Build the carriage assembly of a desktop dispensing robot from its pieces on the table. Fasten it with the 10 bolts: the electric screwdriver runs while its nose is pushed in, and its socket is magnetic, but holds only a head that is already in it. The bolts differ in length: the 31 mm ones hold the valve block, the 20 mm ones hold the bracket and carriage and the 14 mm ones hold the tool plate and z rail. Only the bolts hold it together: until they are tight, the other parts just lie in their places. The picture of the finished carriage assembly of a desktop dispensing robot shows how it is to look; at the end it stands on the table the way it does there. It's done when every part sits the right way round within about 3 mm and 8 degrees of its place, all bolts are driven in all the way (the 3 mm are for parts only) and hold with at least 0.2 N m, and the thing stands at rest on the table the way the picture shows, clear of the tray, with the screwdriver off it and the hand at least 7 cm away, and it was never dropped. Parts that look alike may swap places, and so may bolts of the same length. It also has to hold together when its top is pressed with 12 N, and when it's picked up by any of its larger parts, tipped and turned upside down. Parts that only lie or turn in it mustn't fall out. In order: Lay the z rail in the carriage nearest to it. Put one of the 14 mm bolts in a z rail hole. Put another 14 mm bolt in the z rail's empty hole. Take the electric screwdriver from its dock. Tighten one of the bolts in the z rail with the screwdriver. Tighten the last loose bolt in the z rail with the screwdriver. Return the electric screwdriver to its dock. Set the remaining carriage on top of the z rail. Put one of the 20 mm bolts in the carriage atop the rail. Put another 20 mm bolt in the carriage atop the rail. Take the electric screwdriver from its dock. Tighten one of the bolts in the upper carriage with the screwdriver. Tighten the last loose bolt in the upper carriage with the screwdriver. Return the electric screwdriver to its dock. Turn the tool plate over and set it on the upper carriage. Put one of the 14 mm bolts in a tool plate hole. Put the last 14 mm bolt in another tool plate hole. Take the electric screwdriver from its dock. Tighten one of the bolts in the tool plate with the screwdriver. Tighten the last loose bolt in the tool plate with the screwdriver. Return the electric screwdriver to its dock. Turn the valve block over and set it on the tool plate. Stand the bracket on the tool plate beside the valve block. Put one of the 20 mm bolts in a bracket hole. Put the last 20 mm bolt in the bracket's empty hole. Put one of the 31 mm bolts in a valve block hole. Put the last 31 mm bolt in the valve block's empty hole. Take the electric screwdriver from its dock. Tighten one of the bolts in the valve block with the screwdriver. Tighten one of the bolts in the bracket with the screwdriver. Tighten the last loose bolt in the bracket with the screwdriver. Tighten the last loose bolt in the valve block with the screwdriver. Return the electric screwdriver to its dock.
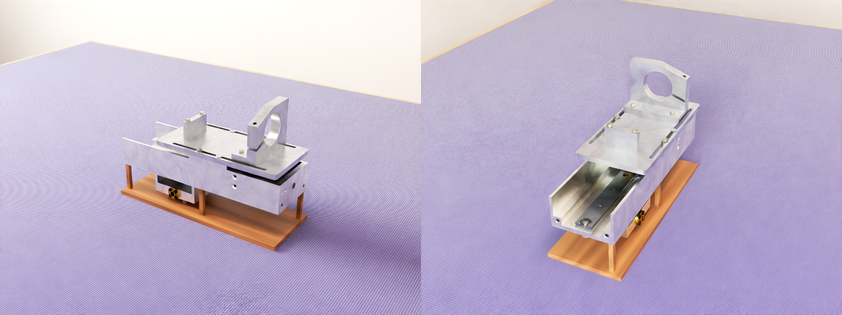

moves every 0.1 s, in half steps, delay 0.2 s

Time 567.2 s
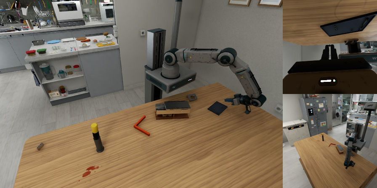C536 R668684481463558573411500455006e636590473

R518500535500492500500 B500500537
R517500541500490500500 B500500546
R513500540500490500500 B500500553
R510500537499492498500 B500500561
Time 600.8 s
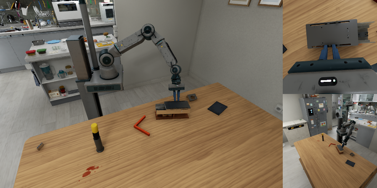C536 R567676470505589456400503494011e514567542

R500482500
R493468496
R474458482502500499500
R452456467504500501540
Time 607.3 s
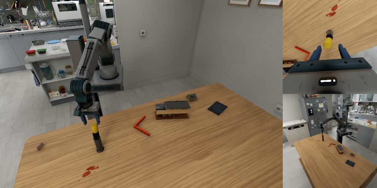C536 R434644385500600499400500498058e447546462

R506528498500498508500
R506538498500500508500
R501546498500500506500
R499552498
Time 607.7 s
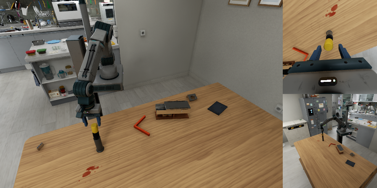C536 R435648384497600499400497497058e449547461

R498552499
R498540499498500501500
R500524500
R502512501
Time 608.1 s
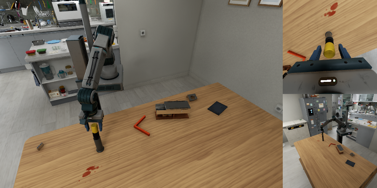C536 R435658384494600499400494497058e451552457

R502508501
hold
hold
R501500502500500500460
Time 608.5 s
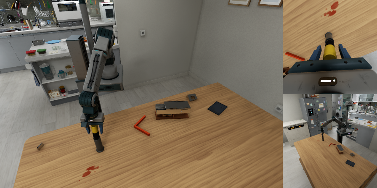C536 R435662384494600498400494497058e451554456

R500500500500500500460
R500500500500500500460
R500500500500500500490
R500500500500500500490
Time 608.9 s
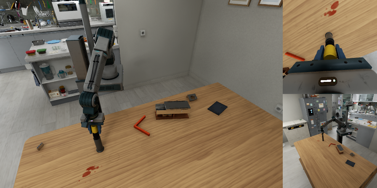C536 R435662384494600499400494497034e451554456

R500500500500500500490
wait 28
R500494500
R498480499
R499460498
R501436498
R504416499
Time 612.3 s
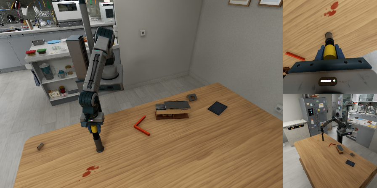C536 R435660384494600499400494497034e451553456

R501400498
R500392500
R501388502
R520402513500496500500
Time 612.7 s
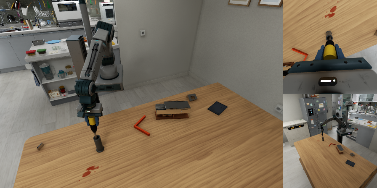C536 R436645384494600499400494497034e450547462

R551430536500490500500
R579460555502486499500
R593480562502484499500
R595490559502482499500
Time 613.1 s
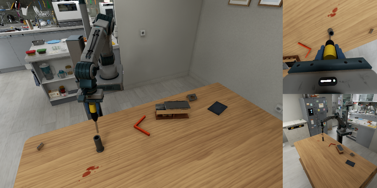C536 R442626388494600498400494493034e450539470

R594494557502480499500
R595496559501480498500
R593498562501480498500
R591502562501478498500
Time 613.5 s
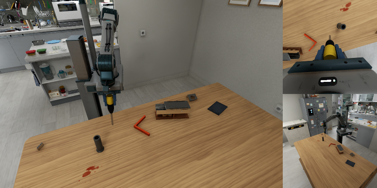C536 R461624400494600499402494479034e456533481

R590502565502476499500
R589502567502476499500
R590500565501476498500
R590498559501476498500
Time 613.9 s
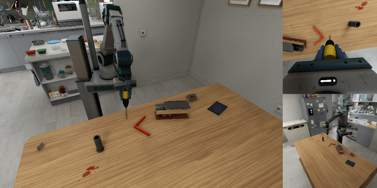C536 R478624411496600499406495466034e459530489

R592496556501476498500
R592494558502476499500
R593492562501474498500
R594492564501474498500
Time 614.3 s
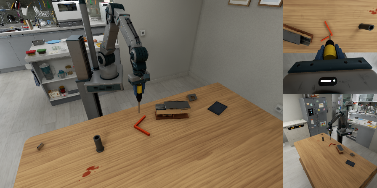C536 R499624425497600499414497449034e463528495

R590494565501476498500
R588496565502476499500
R591496562499476498500
R593496560499478498500
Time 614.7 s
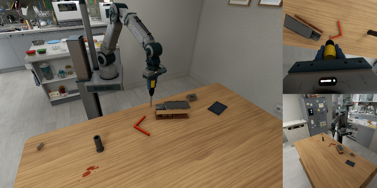C536 R517623438498600499424498435034e467529500

R595496559501478498500
R593496562501478498500
R593496562499480498500
R592498564499480498500
